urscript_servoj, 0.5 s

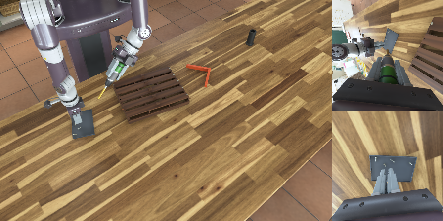R joints 11 57 19 104 -46 0 -52, 383 -253 60, -1 0 -100, -100 6 1, 8. L joints -17 20 52 99 104 42 -89, 360 -51 208, 8 -70 -71, 12 71 -70, 34. Torso joints 799. Base. Camera 1205 -315 1022, -54 34 -77, 52 85 1
servoj([0.1938, 0.9886, 0.3329, 1.8221, -0.7984, 0.0062, -0.9037]) # right
rq_move(233) # right
servoj([-0.2891, 0.3461, 0.9055, 1.7334, 1.8183, 0.7396, -1.5536]) # left
rq_move(163) # left
set_torso([0.799])
set_base([0.000, 0.000, 0.0000])

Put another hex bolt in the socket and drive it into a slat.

servoj([0.1883, 1.0023, 0.3872, 1.7545, -0.9745, -0.0021, -1.0777]) # right
rq_move(230) # right
servoj([-0.2877, 0.3450, 0.9054, 1.7345, 1.8173, 0.7417, -1.5540]) # left
rq_move(255) # left
set_base([0.000, 0.000, 0.0001])
